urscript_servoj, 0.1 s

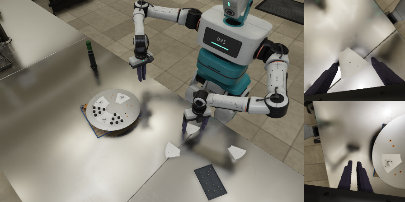R joints 98 63 -100 111 -87 87 -28, 420 -300 128, -1 1 -100, 97 -26 -1, 14. L joints 86 28 -105 100 -96 75 -51, 428 104 14, -2 1 -100, -83 56 2, 100. Torso joints 319. Base. Camera 1085 381 1025, -49 -44 -76, -68 73 1
servoj([1.7160, 1.1074, -1.7392, 1.9428, -1.5099, 1.5120, -0.4843]) # right
rq_move(228) # right
servoj([1.5010, 0.4949, -1.8376, 1.7515, -1.6761, 1.3028, -0.8910]) # left
rq_move(56) # left
set_torso([0.319])
set_base([0.000, 0.000, 0.0000])

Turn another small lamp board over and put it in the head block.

rq_move(68) # left
set_base([0.000, 0.000, 0.0002])
